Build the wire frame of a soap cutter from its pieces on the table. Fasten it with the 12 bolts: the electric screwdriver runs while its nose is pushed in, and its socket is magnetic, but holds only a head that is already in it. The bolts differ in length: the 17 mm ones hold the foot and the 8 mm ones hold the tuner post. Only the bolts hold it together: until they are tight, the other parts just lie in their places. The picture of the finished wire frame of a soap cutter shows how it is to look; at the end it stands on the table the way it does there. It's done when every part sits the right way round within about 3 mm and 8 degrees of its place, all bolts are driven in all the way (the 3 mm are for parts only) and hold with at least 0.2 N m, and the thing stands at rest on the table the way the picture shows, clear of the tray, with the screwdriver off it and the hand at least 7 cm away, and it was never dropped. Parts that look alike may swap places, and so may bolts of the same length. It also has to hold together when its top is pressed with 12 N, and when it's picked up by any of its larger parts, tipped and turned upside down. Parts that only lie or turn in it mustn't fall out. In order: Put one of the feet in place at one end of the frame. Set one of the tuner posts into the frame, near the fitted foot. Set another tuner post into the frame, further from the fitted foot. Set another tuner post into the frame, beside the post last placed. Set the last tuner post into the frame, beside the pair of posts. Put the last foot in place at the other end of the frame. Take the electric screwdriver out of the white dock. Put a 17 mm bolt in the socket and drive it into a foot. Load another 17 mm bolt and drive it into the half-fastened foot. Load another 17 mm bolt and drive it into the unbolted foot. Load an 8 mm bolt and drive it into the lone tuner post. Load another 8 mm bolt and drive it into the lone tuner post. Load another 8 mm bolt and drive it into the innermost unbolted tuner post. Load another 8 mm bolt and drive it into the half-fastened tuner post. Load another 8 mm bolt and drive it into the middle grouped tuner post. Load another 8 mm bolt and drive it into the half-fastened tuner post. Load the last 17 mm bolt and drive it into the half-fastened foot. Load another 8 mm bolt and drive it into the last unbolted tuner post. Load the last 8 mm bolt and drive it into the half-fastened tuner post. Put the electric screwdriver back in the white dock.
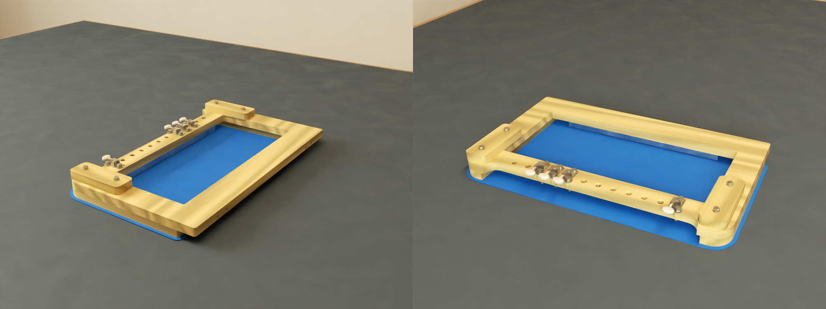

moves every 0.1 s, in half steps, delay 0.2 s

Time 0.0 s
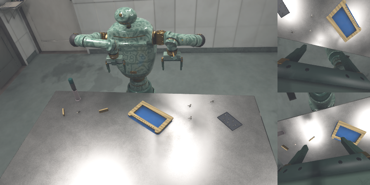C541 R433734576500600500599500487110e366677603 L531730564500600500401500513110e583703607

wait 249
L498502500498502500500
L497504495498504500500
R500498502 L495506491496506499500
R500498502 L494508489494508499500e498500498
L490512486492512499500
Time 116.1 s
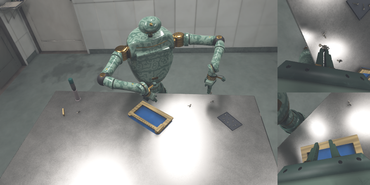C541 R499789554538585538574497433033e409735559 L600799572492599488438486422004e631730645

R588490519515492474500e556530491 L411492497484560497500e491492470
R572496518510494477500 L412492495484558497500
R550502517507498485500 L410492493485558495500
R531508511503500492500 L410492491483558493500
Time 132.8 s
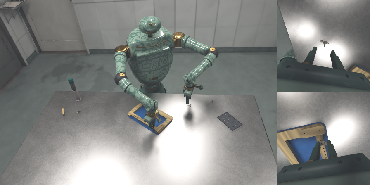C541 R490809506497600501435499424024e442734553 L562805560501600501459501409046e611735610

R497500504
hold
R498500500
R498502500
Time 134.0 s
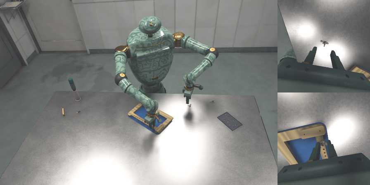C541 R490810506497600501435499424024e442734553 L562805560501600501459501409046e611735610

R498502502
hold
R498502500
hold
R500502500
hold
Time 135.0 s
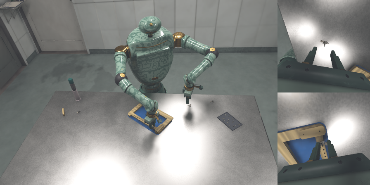C541 R490811506497600501435499424024e442735553 L562805560501600501459501409046e611735610

R498502502
R498502502
R498502500
R498502500
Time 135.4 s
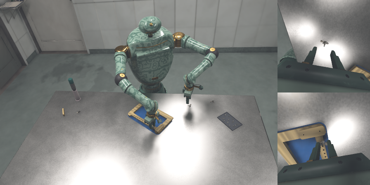C541 R490811506497600501435499424024e442735553 L562805560501600501459501409046e611735610

R500502500
R500504500
hold
R500502502
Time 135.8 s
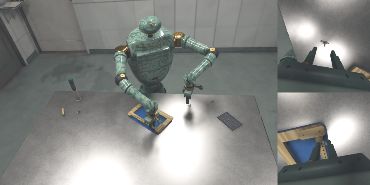C541 R490812506497600501435499424024e442735553 L562805560501600501459501409046e611735610

hold
hold
hold
hold
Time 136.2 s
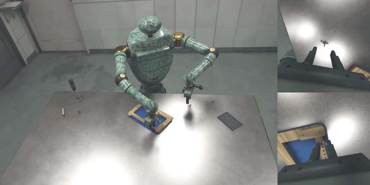C541 R490813506497600501435499424024e442736554 L562805560501600501459501409046e611735610

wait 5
R500502502
hold
R498502500
R500504500
hold
hold
R500504502
hold
hold
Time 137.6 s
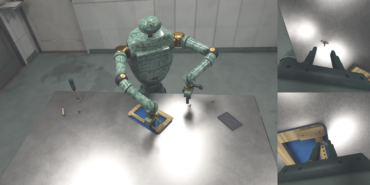C541 R490813506497600501435499424024e442736554 L562805560501600501459501409046e611735610

R498502502
hold
R498504502
hold
R500504500
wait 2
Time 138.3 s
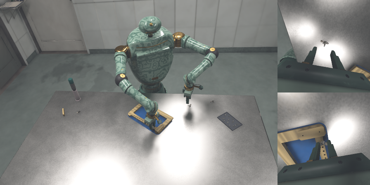C541 R490813506497600501435499424024e442736554 L562805560501600501459501409046e611735610

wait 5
R500504502500500500514
R500504502500500500507
hold
hold
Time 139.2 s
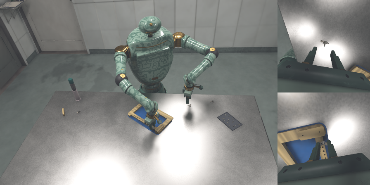C541 R490813505497600501435499424036e442736554 L562805560501600501459501409046e611735610

R498502500
R498494500
R500484502
R500470502
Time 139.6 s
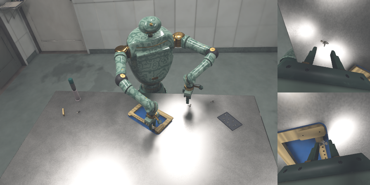C541 R490813506497600501435499424031e442736554 L562805560501600501459501409046e611735610

R498462500
R500460500
R500466500
R500478500
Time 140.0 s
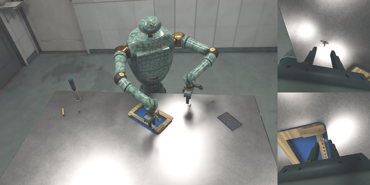C541 R490807506497600501435499424031e441733553 L562805560501600501459501409046e611735610

R500492502
hold
hold
hold
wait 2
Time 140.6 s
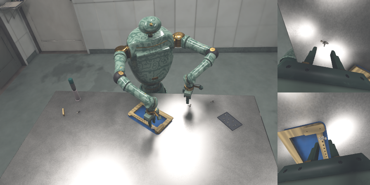C541 R490803506497600501435499424031e440730553 L562805560501600501459501409046e611735610

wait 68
L500500502500500500476
L498506500
L498514500500498500500
R500498500 L498522500
L498530500498498500500
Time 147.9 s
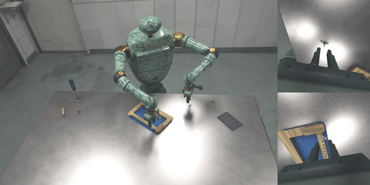C541 R490803506497600501435499424031e440730553 L562806560501600501459501409022e611735610

L498532502500498500500
R500498502 L498532502500498500500
L498526502
L498520502
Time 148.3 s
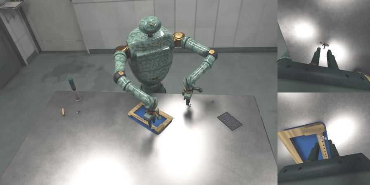C541 R490803506497600501435499424031e440730553 L561813560501600501461501408022e610739610

L498514500
L500510500
L500506500
hold
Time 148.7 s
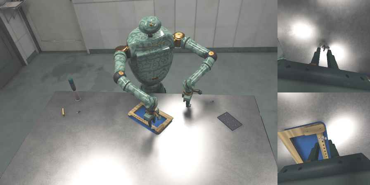C541 R490803506497600501435499424031e440730553 L561817560501600500461501408022e609742609

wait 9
L500500502
hold
hold
hold
hold
hold
hold
L500498500500500500478
hold
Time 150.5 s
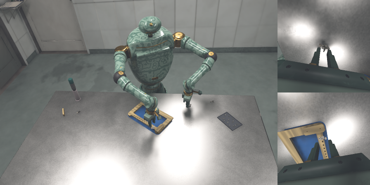C541 R490803506497600501435499424031e440730553 L561818560501600500461501408022e609742609

hold
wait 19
R500498502500500500505
R501498504500498500500 L500494502
R503496507502494498500 L500486502
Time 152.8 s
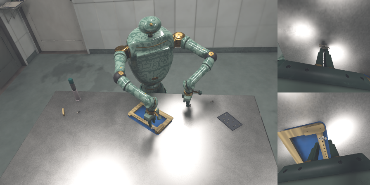C541 R490803506497600501435499424031e440730553 L561818560501600500461501408004e609742609

R510492514505488495497 L500470500
R516490525508480491500 L500454500
R522490536511470486500 L495444503498508500500
R529488544511462482500 L489442504498516502500
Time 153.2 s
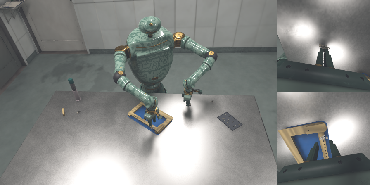C541 R491802507499600503439502421033e440730553 L561815560501600500461501408004e610740610

R532486548512456480500 L483450505495526503500
R536484553512454476500 L479462505493536503500
R534484552511456473500 L477476506491544503500
R534482552509456473500 L472486507489550504500
